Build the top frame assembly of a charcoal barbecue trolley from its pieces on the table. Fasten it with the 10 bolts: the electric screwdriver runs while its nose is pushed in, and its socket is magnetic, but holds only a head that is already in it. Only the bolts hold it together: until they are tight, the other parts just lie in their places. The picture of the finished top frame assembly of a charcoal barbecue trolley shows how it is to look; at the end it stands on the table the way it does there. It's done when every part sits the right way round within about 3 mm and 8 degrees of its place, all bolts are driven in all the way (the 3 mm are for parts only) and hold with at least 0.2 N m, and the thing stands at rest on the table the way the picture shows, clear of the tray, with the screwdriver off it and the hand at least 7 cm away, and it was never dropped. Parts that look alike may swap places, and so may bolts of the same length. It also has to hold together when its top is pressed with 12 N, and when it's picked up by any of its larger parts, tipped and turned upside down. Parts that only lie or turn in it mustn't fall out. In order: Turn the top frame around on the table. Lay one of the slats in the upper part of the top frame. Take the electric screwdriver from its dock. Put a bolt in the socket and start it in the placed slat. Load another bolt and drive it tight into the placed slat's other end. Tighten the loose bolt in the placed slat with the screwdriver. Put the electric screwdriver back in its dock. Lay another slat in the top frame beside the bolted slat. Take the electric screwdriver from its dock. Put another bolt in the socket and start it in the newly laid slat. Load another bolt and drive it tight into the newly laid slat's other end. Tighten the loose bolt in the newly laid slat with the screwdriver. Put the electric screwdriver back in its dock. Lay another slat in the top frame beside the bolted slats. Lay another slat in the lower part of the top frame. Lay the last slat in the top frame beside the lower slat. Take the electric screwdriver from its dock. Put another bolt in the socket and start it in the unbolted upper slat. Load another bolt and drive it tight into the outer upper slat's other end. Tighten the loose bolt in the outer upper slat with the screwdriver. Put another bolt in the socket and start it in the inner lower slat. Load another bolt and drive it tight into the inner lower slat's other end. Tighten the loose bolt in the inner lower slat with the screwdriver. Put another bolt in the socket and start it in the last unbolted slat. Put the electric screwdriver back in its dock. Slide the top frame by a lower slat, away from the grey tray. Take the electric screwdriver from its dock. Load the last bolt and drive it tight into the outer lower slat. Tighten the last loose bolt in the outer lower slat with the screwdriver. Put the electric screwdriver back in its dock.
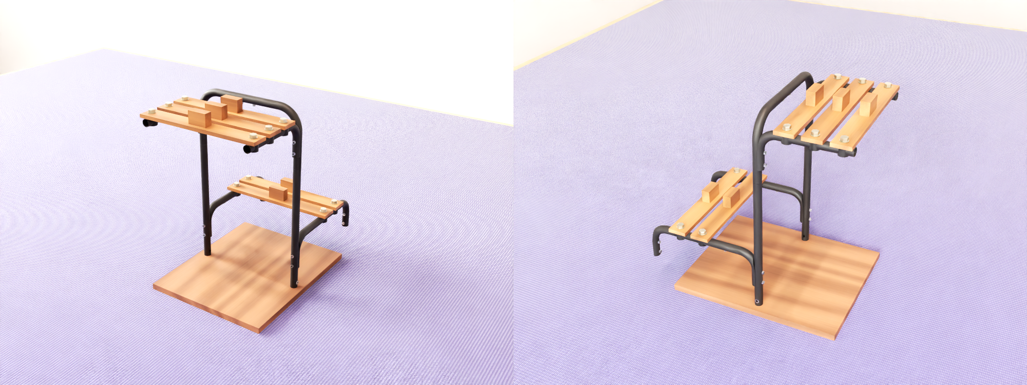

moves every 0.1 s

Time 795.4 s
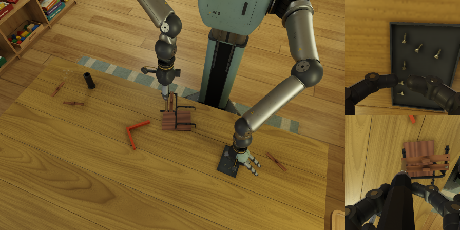C558 R495703406497600495503505600021t500478644i523578645m500517645r477578645e460602469 L579775354510599494412512546009t500514629i523397629m500488631r477397629e619654390

hold
hold
R500499501
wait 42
R501500501
R501502501
R501503501
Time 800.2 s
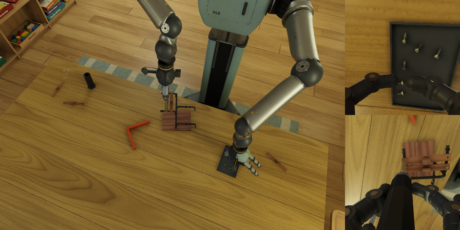C558 R495703406497600495503505600021t500478644i523578645m500517645r477578645e460602469 L579775354510599494412512546009t500514629i523397629m500488631r477397629e619654390

R500504501
Rm500471486
R500504501
hold
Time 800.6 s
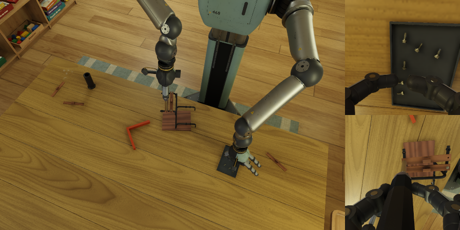C558 R495704406497600495503505600021t500478644i523578645m500517645r477578645e460603468 L579775354510599494412512546009t500514629i523397629m500488631r477397629e619654390

R500503502
hold
hold
hold
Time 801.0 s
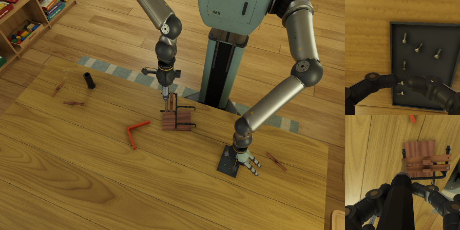C558 R495704406497600495503505600021t500478644i523578645m500517645r477578645e460603469 L579775354510599494412512546009t500514629i523397629m500488631r477397629e619654390

hold
hold
hold
hold
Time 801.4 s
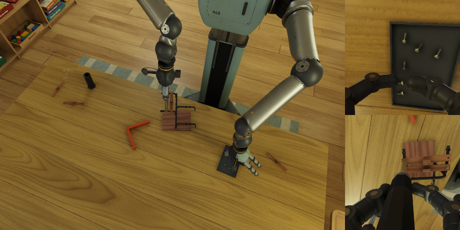C558 R495704406497600495503505600021t500478644i523578645m500517645r477578645e460603469 L579775354510599494412512546009t500514629i523397629m500488631r477397629e619654390

hold
R500501501
R500498502
R500498502
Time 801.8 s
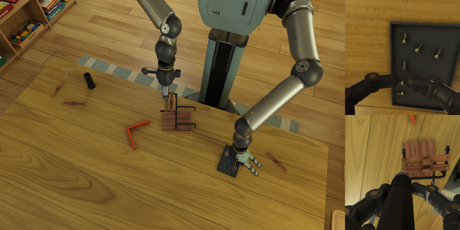C558 R495703407497600495503505600021t500478644i523578645m500517645r477578645e460602469 L579776354510599494412512546009t500514629i523397629m500488631r477397629e619654390

hold
hold
hold
hold
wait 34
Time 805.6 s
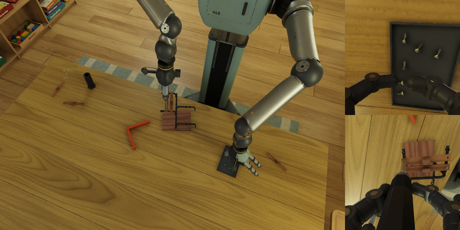C558 R495703407497600495503505600021t500478644i523578645m500517645r477578645e460602469 L579775354510599494412512546009t500514629i523397629m500488631r477397629e619654390

R502499502499500502500
R507499505497500506500
R512499507495500509500
R515500508494500511500
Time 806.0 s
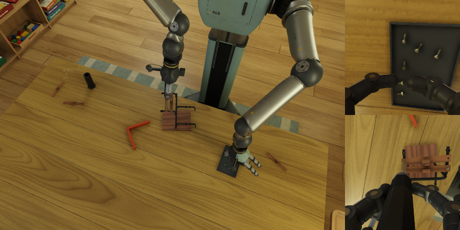C558 R498703408488599490502510599021t500478644i523578645m500517645r477578645e463601468 L579776354511599494412512546009t500514629i523397629m500488631r477397629e619654390

R515501508494500511500
R514502508494500511500m500471485
R514502508494500511500
R513503508494500511500
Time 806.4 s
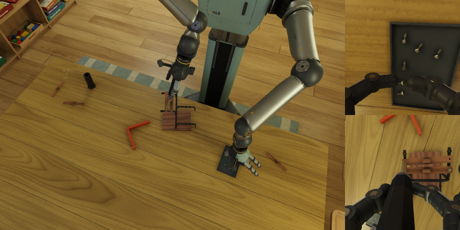C558 R503705411472594481500519598021t500478644i523578645m500517645r477578645e472597462 L579775354511599494412512546009t500514629i523397629m500488631r477397629e619654390

R514504508495500510500e532495482
R514505508495500510500
R512504507495500509500e538494485
R507501504497500505500e528492494
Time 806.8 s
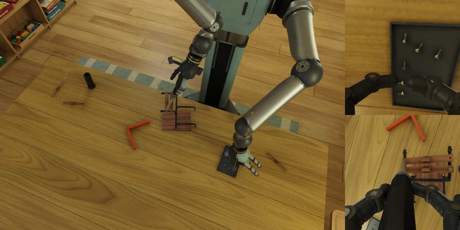C558 R509707414459588475497526596021t500478644i523578645m500517645r477578645e487595455 L579776354510599495412512546009t500514629i523397629m500488631r477397629e619654390

R502496502499500502500
R500491502
R502485503500500499500e499491507
R508480504501501497500
